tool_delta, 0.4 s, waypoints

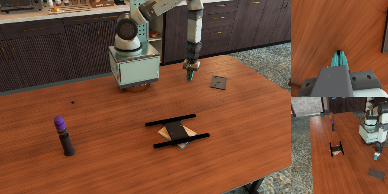R 285 724 1182, 1 100 0, 92 -1 -40, 7. Camera 1505, 0 59 80, 100 1 0

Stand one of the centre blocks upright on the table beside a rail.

R399528452503451511493
